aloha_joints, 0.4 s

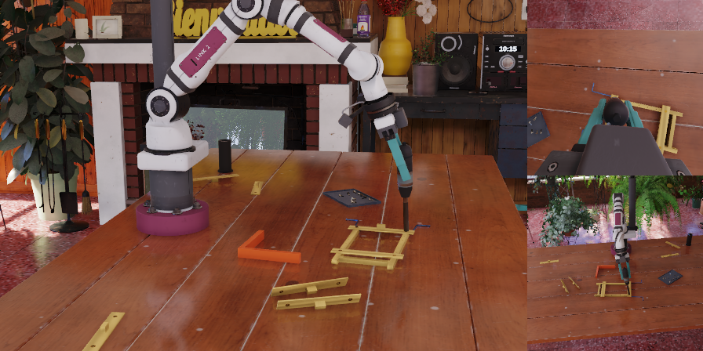R joints 6 37 88 4 42 -27, 536 -19 153, 36 12 -93, 0 -99 -13, 33. Camera 556 -1611 514, -20 95 -23, 98 20 -1
[0.104, 0.643, 1.530, 0.074, 0.733, -0.464, 0.41]

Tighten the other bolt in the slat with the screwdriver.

[0.241, 0.644, 1.600, 0.427, 0.736, -0.840, 0.01]
